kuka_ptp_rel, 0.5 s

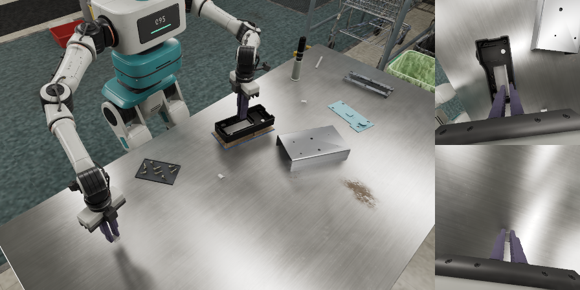R joints 80 56 -95 43 -84 76 -19, 514 -578 797, 1 0 -100, -10 100 0, 13. L joints 73 13 -66 78 69 -106 130, 512 58 889, 0 0 -100, 95 -32 0, 11. Torso joints 334. Base. Camera 1119 -791 1745, -46 54 -70, 75 66 1

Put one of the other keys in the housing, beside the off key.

R: PTP_REL {A1 1.07, A2 0.50, A3 0.12, A4 0.83, A5 -0.45, A6 1.06, A7 0.40}
R: GRIP(6.3)
